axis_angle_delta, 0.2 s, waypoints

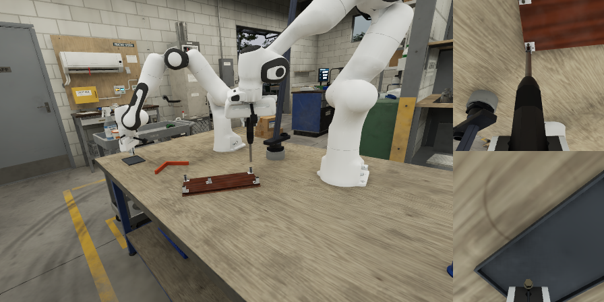R 539 -667 800, -2 1 -100, 64 77 0, 2. L 275 73 1004, -20 -23 -95, 76 -65 0, 28. Camera 923 667 1168, -62 -72 -30, -74 67 -7

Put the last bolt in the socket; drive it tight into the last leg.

right position: -0.7 3.8 1.4; rotation: 0.60 0.63 -0.49 5.7; gripper: 0.0
left position: 0.0 0.0 0.1; gripper: 0.0
